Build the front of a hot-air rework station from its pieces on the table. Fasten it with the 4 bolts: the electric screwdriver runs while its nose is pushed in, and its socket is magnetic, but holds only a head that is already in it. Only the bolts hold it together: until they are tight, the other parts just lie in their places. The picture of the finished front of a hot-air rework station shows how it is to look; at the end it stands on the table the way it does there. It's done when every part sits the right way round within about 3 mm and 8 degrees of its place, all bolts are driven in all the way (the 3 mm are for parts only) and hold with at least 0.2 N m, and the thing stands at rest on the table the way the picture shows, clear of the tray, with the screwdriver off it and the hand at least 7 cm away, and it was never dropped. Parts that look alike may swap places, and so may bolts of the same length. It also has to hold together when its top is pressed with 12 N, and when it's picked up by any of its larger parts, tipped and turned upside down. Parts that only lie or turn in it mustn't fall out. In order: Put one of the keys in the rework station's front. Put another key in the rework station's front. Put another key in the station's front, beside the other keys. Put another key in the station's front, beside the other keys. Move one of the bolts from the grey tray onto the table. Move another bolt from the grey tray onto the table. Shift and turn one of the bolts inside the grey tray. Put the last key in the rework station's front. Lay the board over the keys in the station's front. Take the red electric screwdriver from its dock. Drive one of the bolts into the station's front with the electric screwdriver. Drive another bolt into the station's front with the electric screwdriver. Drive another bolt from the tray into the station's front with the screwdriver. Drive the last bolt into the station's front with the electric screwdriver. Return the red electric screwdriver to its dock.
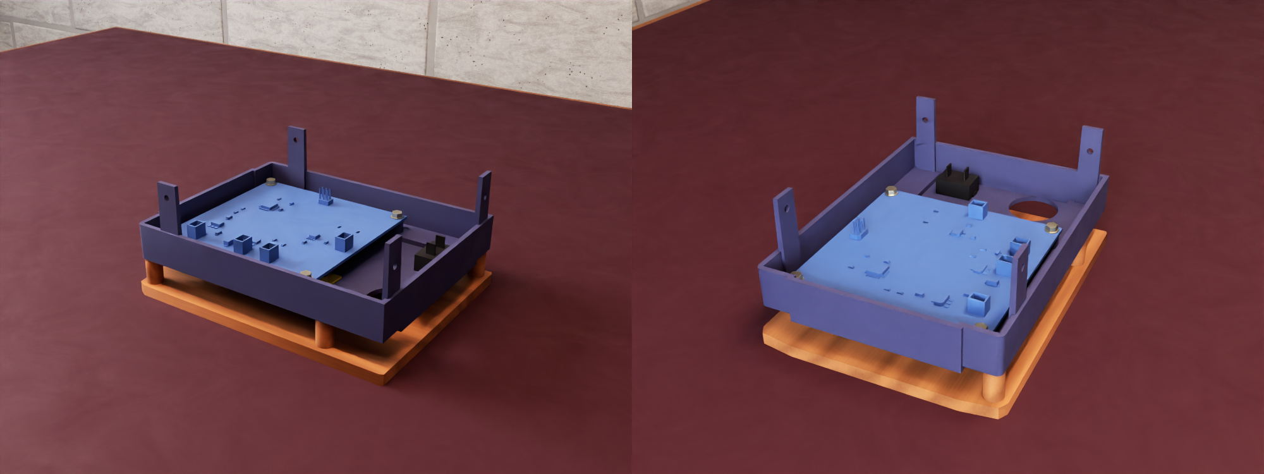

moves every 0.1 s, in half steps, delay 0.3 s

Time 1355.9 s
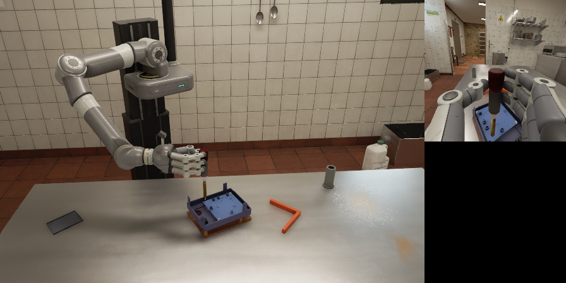C528 R485663520600501493493498400027t500476675i530526678m500526678r470524677e361595572

hold
hold
hold
hold
hold
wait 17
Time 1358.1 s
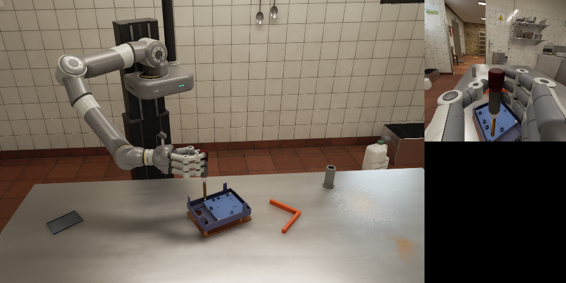C528 R485663520600501493493498400027t500476675i530526678m500526678r470524677e361595572

hold
hold
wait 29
R500500504
R499504507
R498506510
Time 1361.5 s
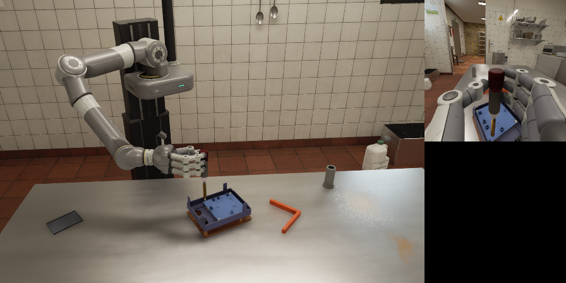C528 R485663520600501493493498400027t500476675i530526678m500526678r470524677e361595572

R495506509
R496506506
R499506503
R501506502
R500506500
